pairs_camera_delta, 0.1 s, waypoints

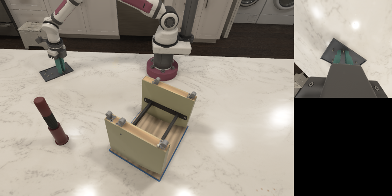R -448 -147 940, -17 65 74, -32 67 -66, 13. Camera 610, 4 -69 -72

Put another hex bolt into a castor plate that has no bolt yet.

position x=+0 y=+0 z=+0 rotation rx=+0.1 ry=-0.2 rz=-0.3
